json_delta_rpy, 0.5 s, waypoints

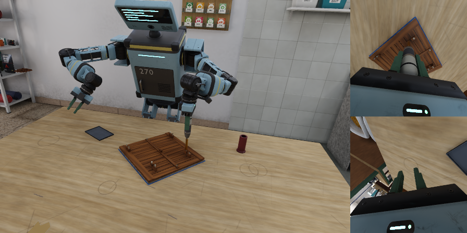R 491 -352 135, 46 -45 -77, -24 77 -59, 28. L 556 322 175, 0 1 -100, 100 1 0, 31. Base. Camera 1493 474 646, -89 -20 -41, -24 97 4

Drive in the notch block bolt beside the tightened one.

{"right": {"position": {"x": 0.6, "y": 0.0, "z": -0.1}}, "left": {"position": {"x": 1.2, "y": -0.9, "z": -6.6}, "rotation": {"roll": 0.1, "pitch": -0.1, "yaw": -0.2}, "grip": 0.00}}
